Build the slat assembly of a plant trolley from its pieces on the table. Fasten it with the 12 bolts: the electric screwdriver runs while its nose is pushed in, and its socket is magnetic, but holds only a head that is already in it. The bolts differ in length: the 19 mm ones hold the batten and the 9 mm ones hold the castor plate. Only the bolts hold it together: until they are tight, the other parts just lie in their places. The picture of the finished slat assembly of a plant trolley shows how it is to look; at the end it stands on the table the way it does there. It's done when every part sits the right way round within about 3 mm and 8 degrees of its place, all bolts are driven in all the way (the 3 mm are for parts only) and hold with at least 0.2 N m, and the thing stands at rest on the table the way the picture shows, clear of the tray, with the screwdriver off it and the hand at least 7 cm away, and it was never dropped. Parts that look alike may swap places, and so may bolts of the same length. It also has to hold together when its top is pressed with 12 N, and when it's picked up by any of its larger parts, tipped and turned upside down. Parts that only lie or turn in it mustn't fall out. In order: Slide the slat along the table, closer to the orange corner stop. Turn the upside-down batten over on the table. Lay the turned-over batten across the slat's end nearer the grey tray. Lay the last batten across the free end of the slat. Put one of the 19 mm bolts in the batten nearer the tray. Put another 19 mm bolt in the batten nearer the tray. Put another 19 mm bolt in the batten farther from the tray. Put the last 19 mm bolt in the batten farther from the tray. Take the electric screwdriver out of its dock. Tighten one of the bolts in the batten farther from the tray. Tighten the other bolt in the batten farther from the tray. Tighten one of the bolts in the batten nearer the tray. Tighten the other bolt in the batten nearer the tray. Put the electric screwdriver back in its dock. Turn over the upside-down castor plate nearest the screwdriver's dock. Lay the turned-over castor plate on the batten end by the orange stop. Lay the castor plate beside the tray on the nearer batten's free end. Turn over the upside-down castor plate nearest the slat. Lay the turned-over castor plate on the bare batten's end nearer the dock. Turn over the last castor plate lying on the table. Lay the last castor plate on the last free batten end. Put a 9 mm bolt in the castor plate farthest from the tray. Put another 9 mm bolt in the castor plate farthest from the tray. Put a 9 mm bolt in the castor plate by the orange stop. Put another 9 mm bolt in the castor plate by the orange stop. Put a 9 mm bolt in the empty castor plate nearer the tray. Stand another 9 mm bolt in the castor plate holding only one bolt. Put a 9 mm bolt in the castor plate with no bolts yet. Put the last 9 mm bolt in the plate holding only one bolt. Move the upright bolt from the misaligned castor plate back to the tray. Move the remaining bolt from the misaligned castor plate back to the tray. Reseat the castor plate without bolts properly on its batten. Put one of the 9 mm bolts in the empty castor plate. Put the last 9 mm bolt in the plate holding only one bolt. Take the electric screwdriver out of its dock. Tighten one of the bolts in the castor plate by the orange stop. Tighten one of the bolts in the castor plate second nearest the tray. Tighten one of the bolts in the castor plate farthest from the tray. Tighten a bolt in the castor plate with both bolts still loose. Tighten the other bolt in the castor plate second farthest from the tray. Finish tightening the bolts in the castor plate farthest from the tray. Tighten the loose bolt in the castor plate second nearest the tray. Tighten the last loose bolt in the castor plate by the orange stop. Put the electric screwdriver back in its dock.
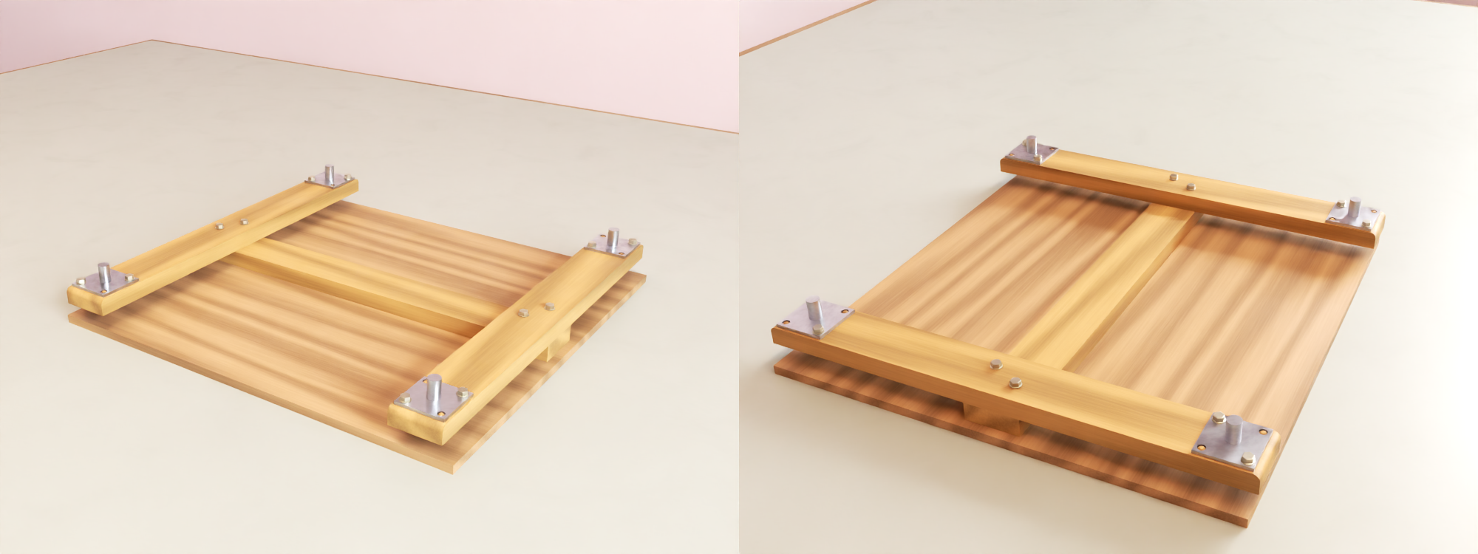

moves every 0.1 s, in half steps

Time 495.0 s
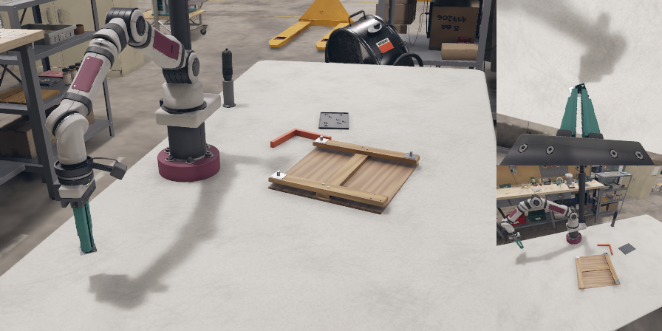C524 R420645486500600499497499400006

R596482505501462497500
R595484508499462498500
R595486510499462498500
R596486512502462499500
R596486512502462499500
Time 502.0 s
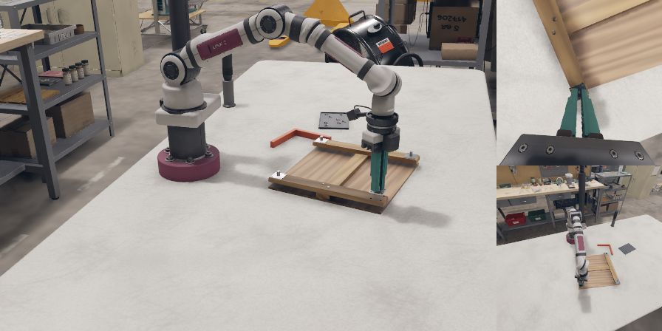C524 R570650546501600501582499557006

R499514498
R499512498
R500510500
R500506500
R500506500
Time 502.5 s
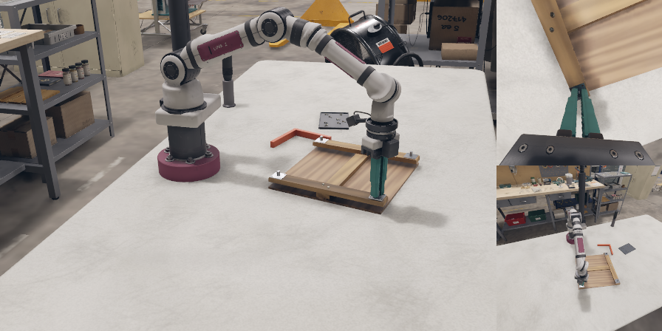C524 R570653545501600501582499557006

R500506500
hold
R500506500
hold
hold
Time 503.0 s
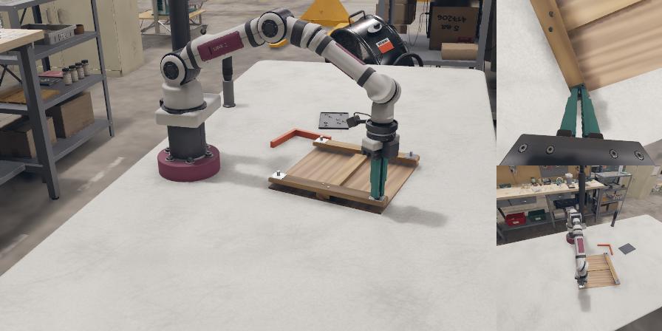C524 R570653546501600501582499557006

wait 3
R499502498500500500537
hold
hold
R500498500
hold
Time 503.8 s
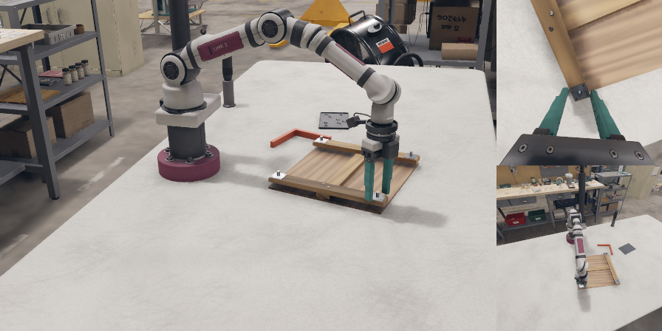C524 R570653545501600501582499557043

hold
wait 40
R500498500
R500490500
R501480502
R502468506498496501500
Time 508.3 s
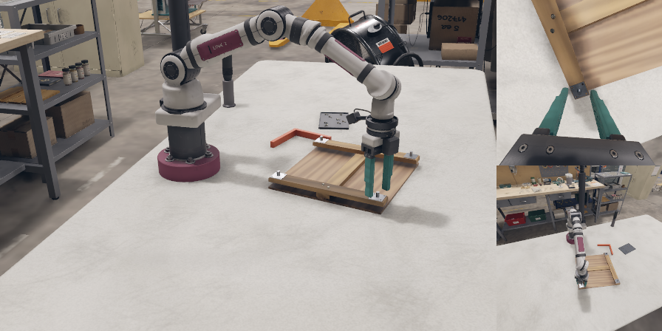C524 R570650546501600501582499557043

R504462513495488504497
R507464527492476507507
R506472540490464509504
R509482554487454512500
R512488559486448515490
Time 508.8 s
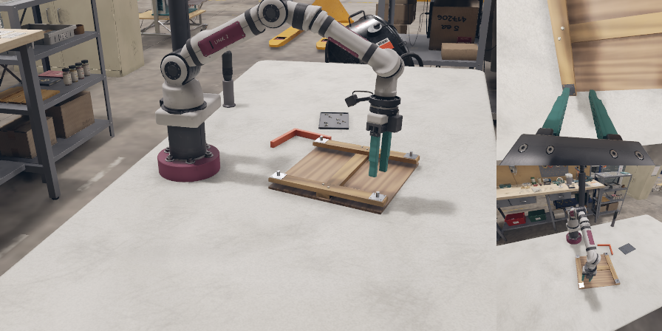C524 R571643556495599490561511579031

R513492561484448516495
R511496562484448516500
R511498562485446513500
R510496560485446513493
R510496560485446513500
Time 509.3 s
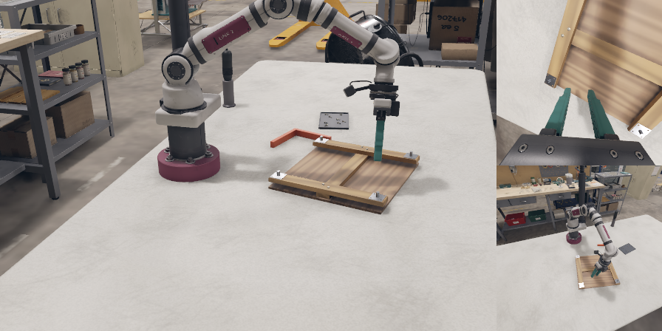C524 R574641572492595471514530594033

R511498562485446513492
R512498563485446513500
R512498563485448513500
R513500561485448513500
R514502563485446513500
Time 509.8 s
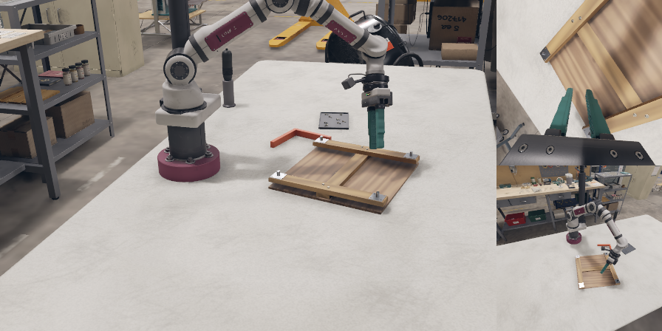C524 R577641589500589455464542583025

R512502565485446513500
R510502566485446511500
R508502567485446511500
R506502567485446511500
R508502571485446511500
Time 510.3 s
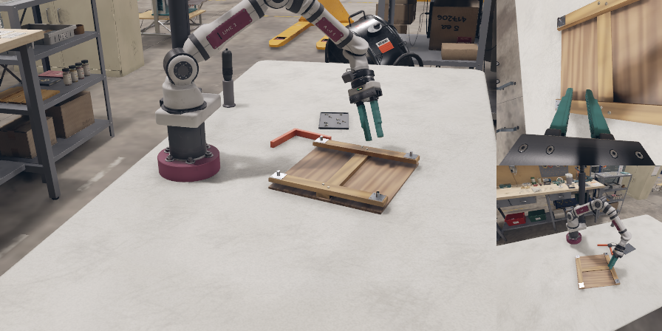C524 R579642607516582445425546547025

R504504574483446512500
R503506577483446512500
R502506579483448512500
R501506582485448511500
R499506584484446509500
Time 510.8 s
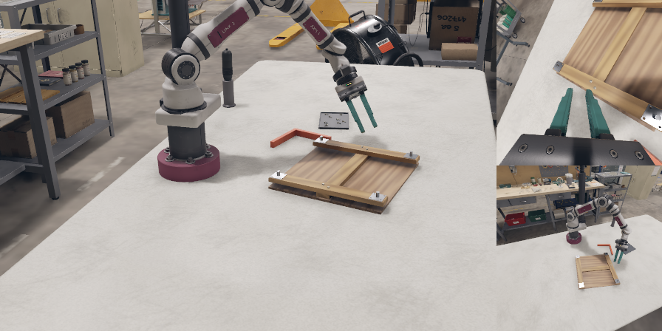C524 R580643628536576445409541498025

R493508584482446510500
R489512585482446510500
R485512586482446508500
R481512588482446508500
R477510587482448508500
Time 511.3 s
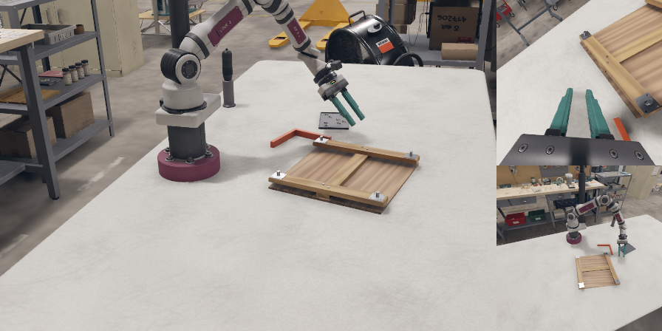C524 R575646651556570455420529447025

R475510588480446509500
R469512589479446507500
R464514591481446506500
R457516591481446506500
R455516590480448504500
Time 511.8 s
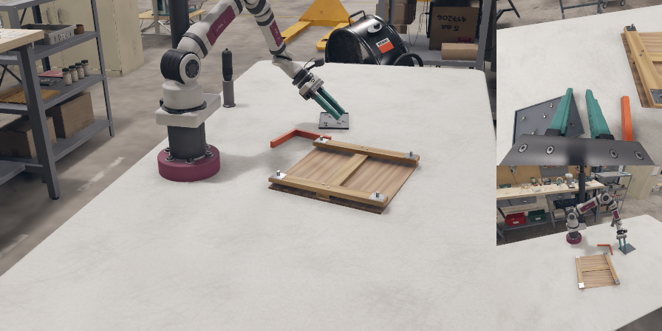C524 R565649675571565473455511411025

R454516581480452504500
R459516570484458503500
R469514549489470504500
R480510529494482502500
R492504513498492501500
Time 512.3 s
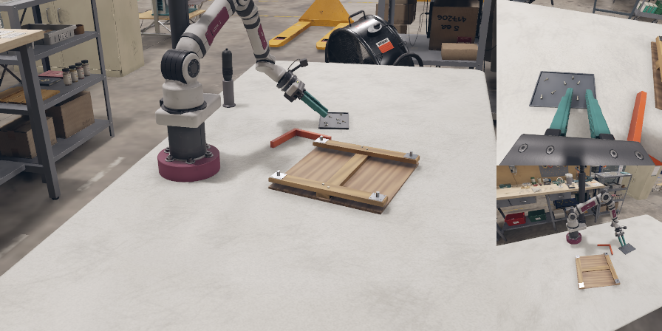C524 R556653689575564486482500402025

hold
hold
hold
R500500500
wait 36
R500500500500500500497
R500502500500500500507
R502504499500500500490
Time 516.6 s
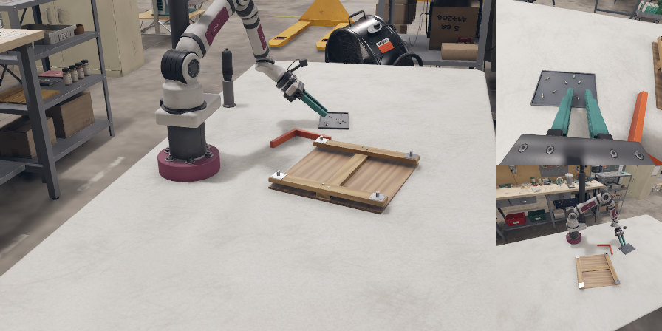C524 R556653689575564486482500402022

R503508501500498500500
R503512501500498500489
R502512499
R502514499
R500514500
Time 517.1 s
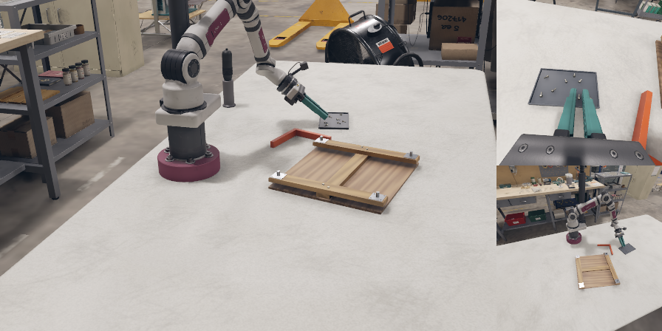C524 R557656689575564487483500401011

R500512500
R500510500
R500510500
R499510498
R500508500
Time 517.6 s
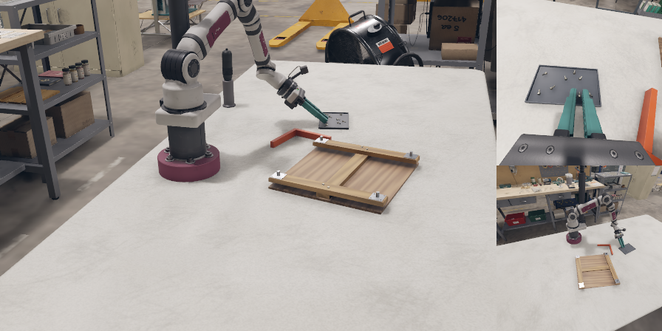C524 R557659689576564487483500401011

R500504500
R500502500
hold
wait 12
R503502501
hold
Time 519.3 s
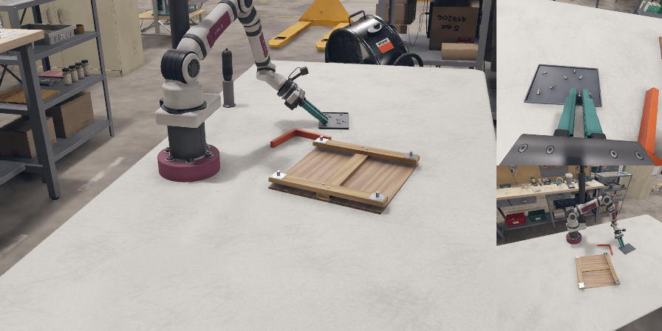C524 R557659689576564487483500401011

hold
hold
hold
hold
hold
hold
hold
hold
hold
R500502500500500500489
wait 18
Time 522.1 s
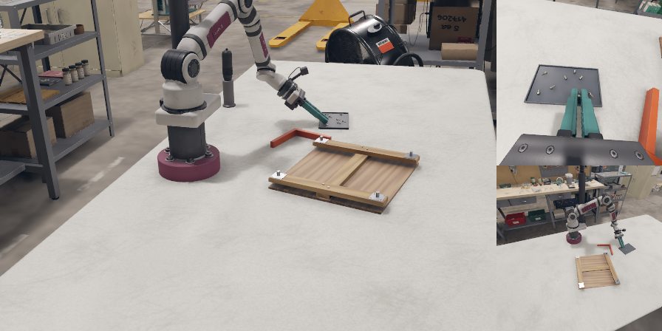C524 R557659689576564487483500401006

hold
hold
hold
hold
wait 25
R499498498
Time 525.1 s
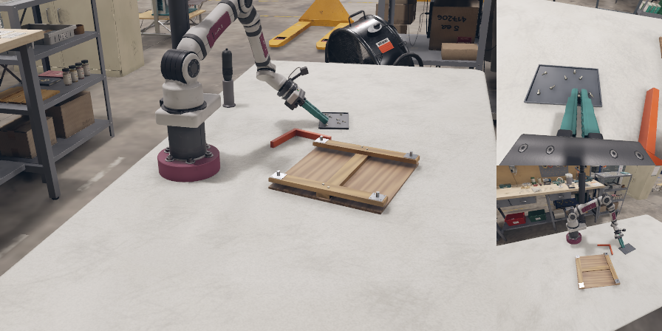C524 R557659689576564487483500401006

R499494498
R504482499
R505470496503502501500
R508462485505510503500
R515460468509520501500
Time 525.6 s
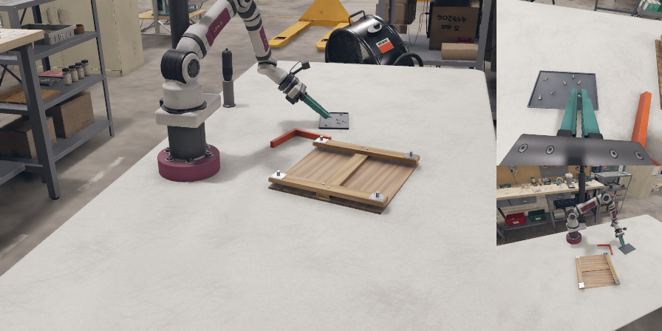C524 R558653688575565486481502402006

R522462449515530502500
R529468432521540502500
R532476423525548500500
R534482420525550500500
R531484419525550500500
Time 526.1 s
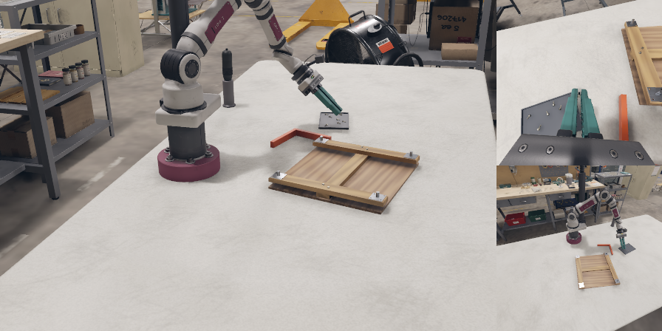C524 R566646670566571474447520417006

R527484420527552498500
R522484422527552498500
R520486423526552496500
R517488421523552495500
R517488421523552495500
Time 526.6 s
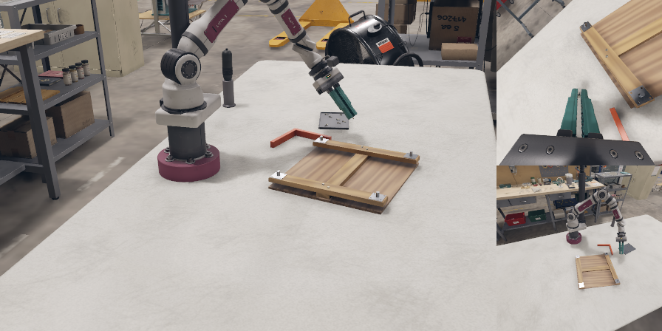C524 R573642649553577465417537458006

R515486422525550494500
R509488424525550492500
R508488424522552491500
R508490424522552491500
R506492427522552491500
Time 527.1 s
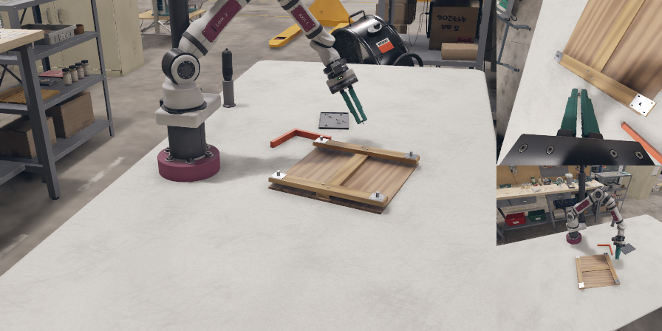C524 R576639629540583461412547509006

R505494429522552491500
R502496428522552489500
R502498426520552490500
R501498429519552488500
R499498431519552488500
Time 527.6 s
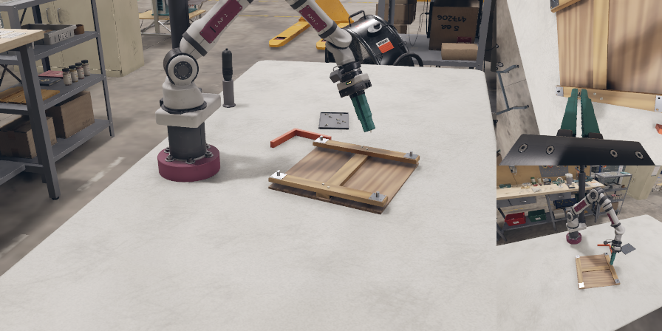C524 R577638609530588462433547558006

R499498431519550488500
R498500434519552486500
R494500435519552486500
R494502433519552486500
R493502431516552484500
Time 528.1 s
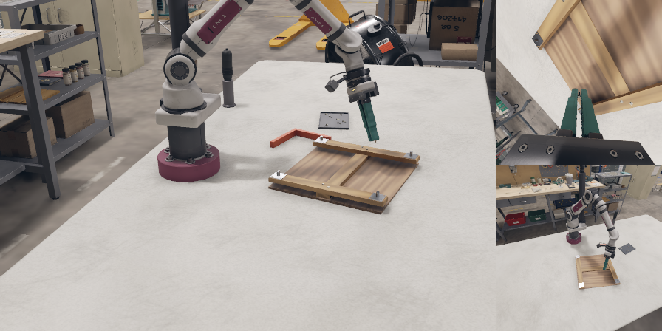C524 R576638591524591467475539589006

R490504434516552484500
R488506435516552484500
R487508433516552484500
R489508432515552483500
R487508433514552483500
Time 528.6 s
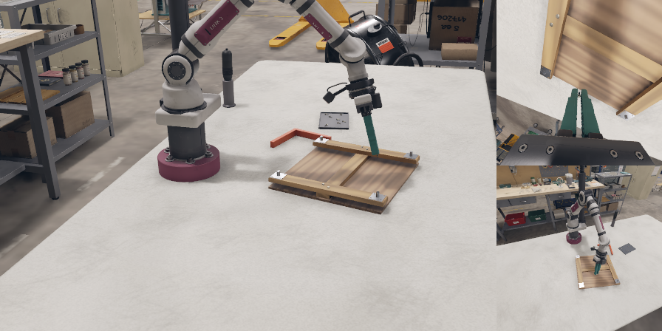C524 R574640573522593471525524594006

R485508431514552483500
R484508430514552483500
R483510432514550483500
R485512438512546484500
R486514448508538487500
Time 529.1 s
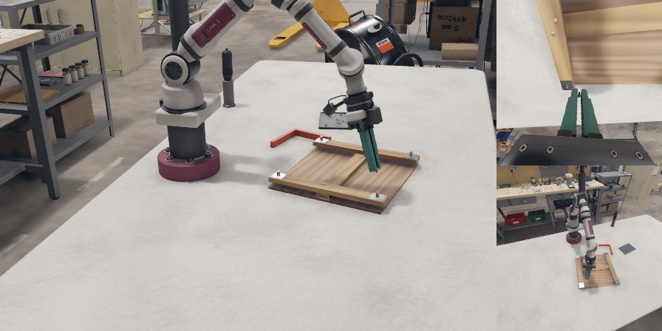C524 R570642555523594473568505574006

R489510464505526490500
R494506481504516492500
R498502492
hold
hold
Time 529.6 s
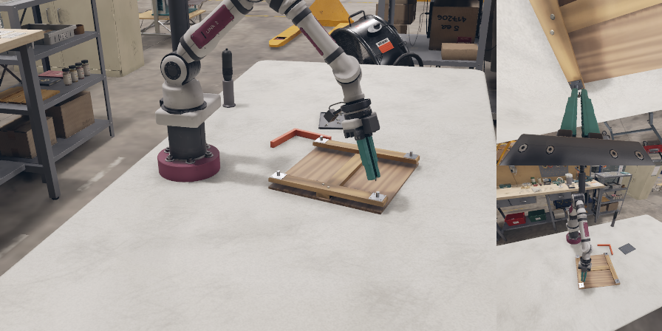C524 R568644550524593473577498564006

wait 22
R500502500
R498506501
R498512501499500503500
R498518501
R500522500
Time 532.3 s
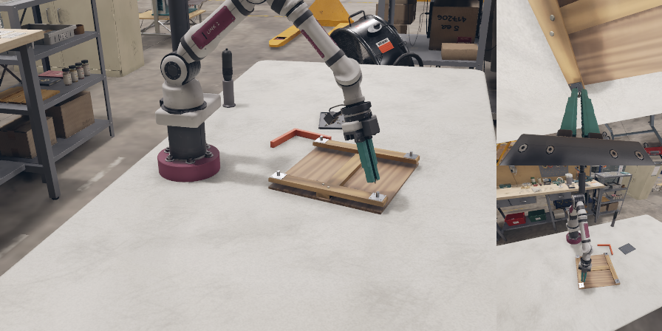C524 R568646550523593473577500564006

R500522500498500501500
R500520500
R501516502
R501512502
R500508500
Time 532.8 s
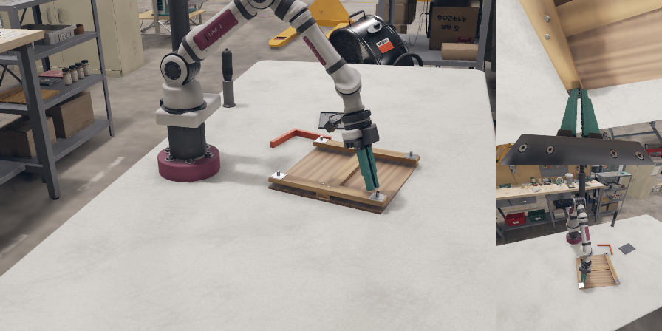C524 R568651550523593472577501564006

R500506500
R500506500
hold
R500502500
hold
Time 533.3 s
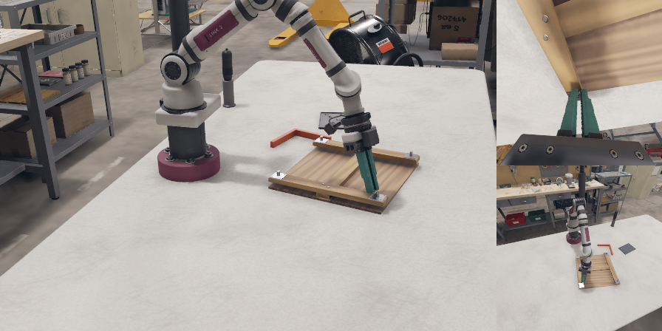C524 R568653550523593472577501564006

R500502500
hold
hold
R501500502
hold
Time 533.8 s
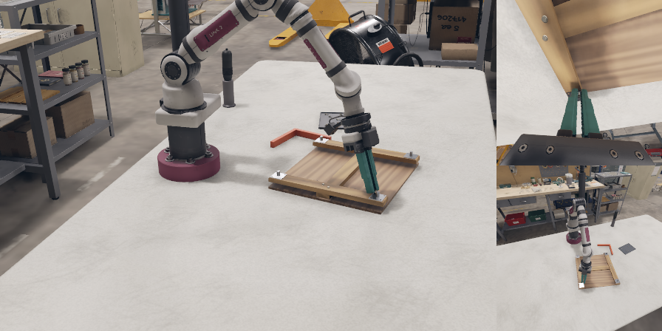C524 R568653550523593472577501564006

R498502501
hold
R500502500
hold
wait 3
R500500500500500500514
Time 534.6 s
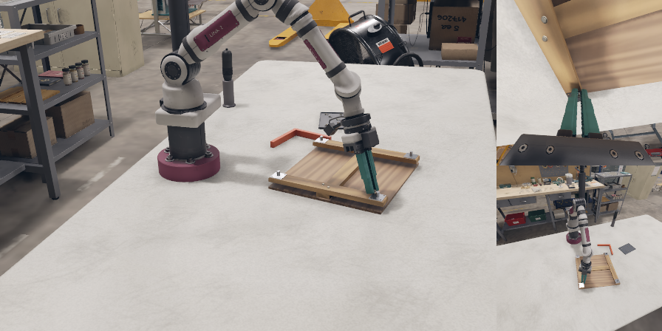C524 R568653550523593472577501564006

R500500500500500500504
hold
hold
hold
hold
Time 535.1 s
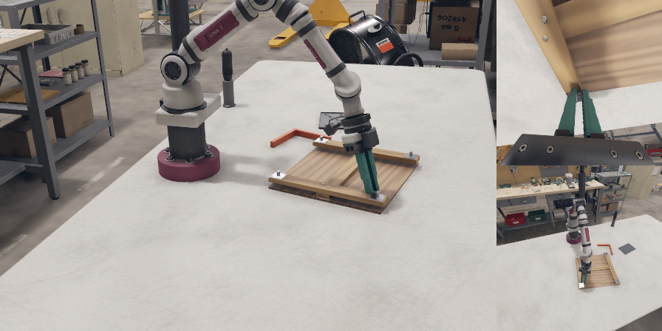C524 R568653550523593472577501564010

hold
hold
hold
hold
hold
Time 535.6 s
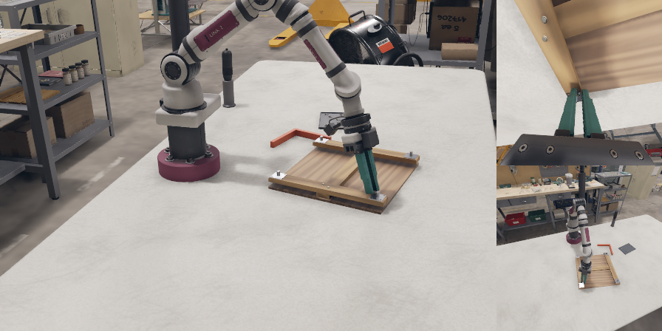C524 R568653550523593472577501564010

hold
hold
hold
hold
hold
hold
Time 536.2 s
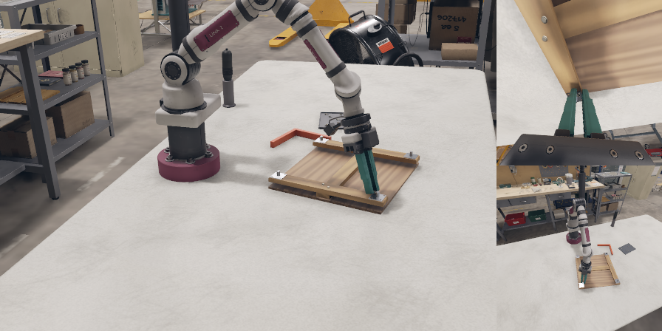C524 R568653550523593472577501564010

hold
hold
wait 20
R500498500
R500494500
R499486503
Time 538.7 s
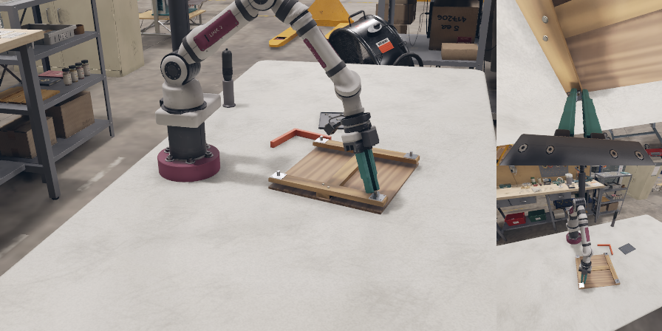C524 R568652550523593472577501564010

R497478503
R498470507499496503504
R502464514499492503500
R510466524495484506500
R515468533492474509500
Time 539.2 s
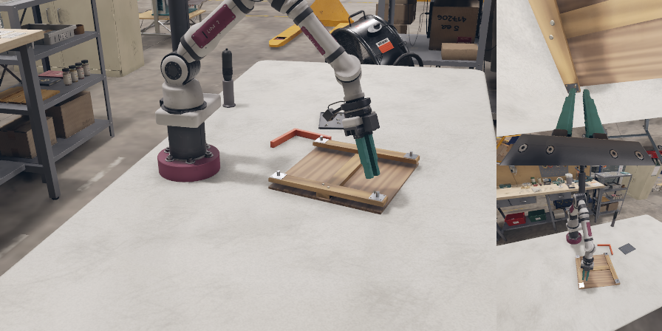C524 R569644555523593471571505570014

R520476544490464514500
R523488554488454514500
R525496559486450517505
R526498561486450517500
R526498561486448515506
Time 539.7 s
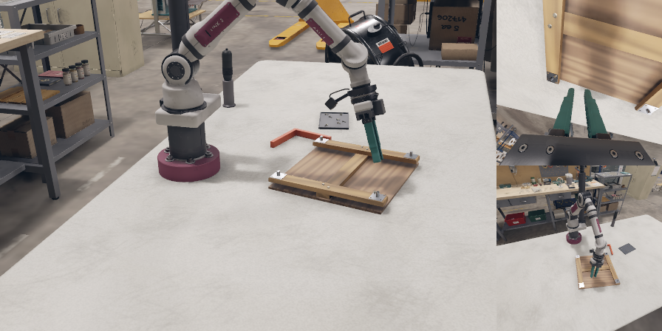C524 R575641569522592469534523591021

R524498562486448515500
R520498563484450516503
R520498563483450514500
R520498563483450514500
R519500565484448516500
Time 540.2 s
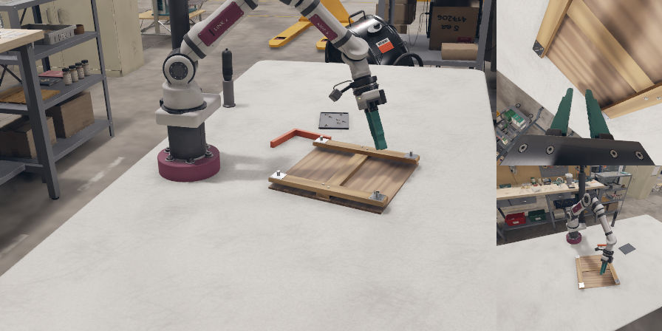C524 R580640587525590465485539591024

R517500566483448514500
R515500567483450514500
R512500565483450514500
R514502565481450512500
R512502565481450512500
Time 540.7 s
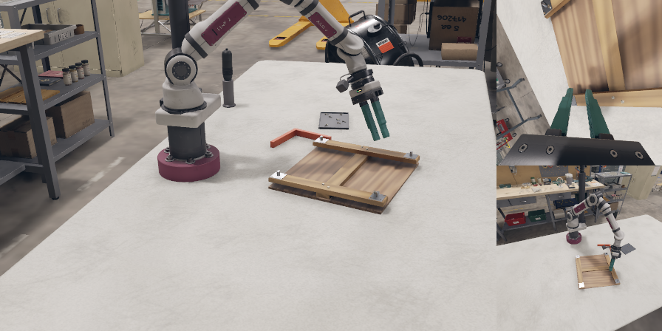C524 R584641604531588463442548565024

R510504566481450512500
R509504568480450510500
R508506571480450510500
R506506572478450511500
R504506572478452511500
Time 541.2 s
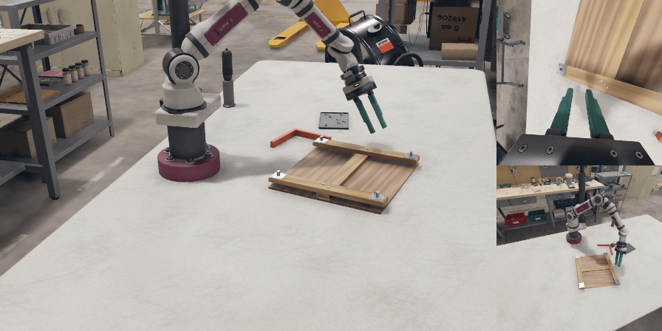C524 R585642623539584462416549521024

R500506573478452509500
R499506576478450509500
R497510576477450507500
R497512576477452507500
R495510577475452508500
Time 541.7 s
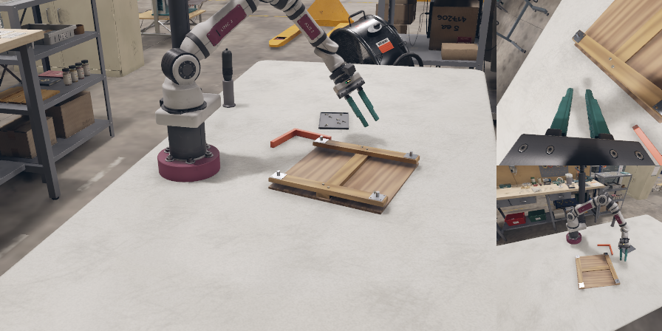C524 R584644643550578463414542472024

R491510578475450506500
R490510581475450506500
R487512579474452504500
R485512580474452504500
R482514583473452502500
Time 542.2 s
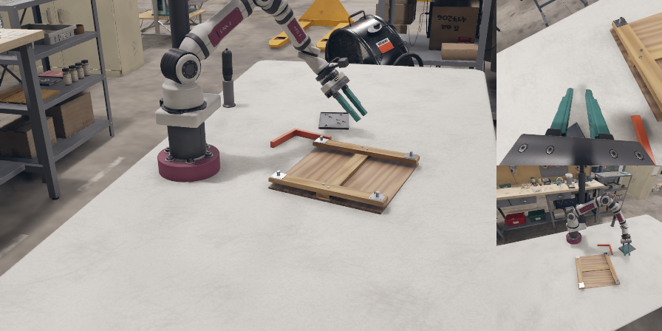C524 R580647665562572470435525428024

R480514584473452502500
R476516585473452500500
R473516582475454500500
R473518575477458499500
R479516561481468500500
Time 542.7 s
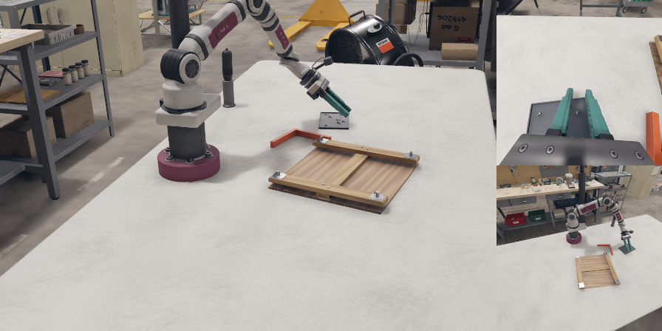C524 R574652686573566480470504405024

R484512543487478500500
R491506524494486500500
R497502509
R499500503500498500500
hold
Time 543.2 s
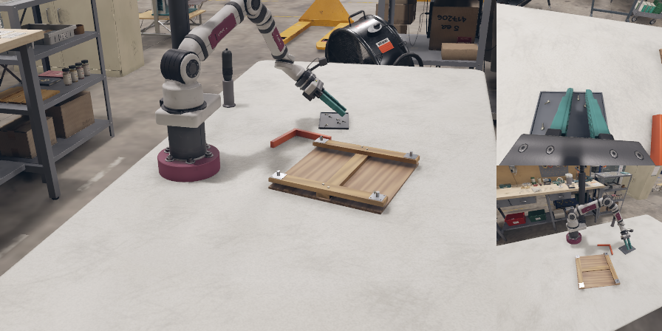C524 R572653690575564484479500402024

hold
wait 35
R500500500500500500497
R502502499500498500507
R502504499500496500490
R502510499500494500491
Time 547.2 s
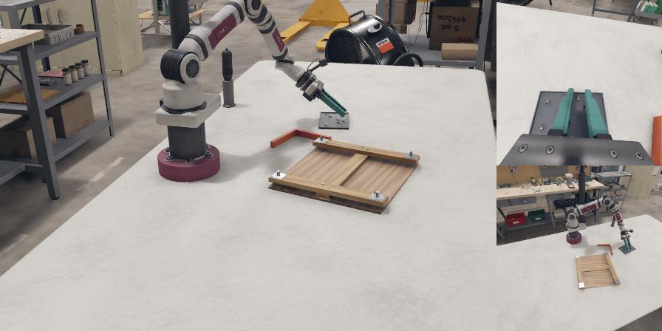C524 R572653690575565485481500402018

R502514499500492500490
R502516499500494500500
R500516500500496500500
R500514500
R500514500
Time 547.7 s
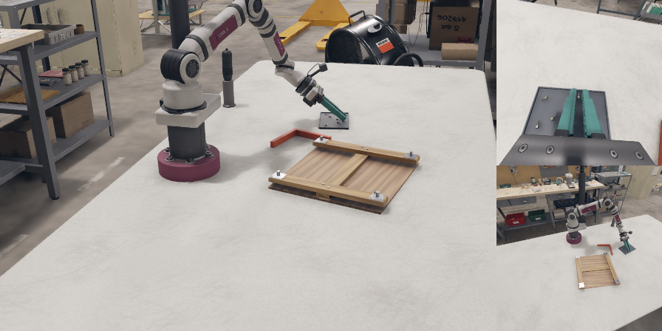C524 R572658690576564488484500401011

R501510502
R501508502
hold
R500504500
hold
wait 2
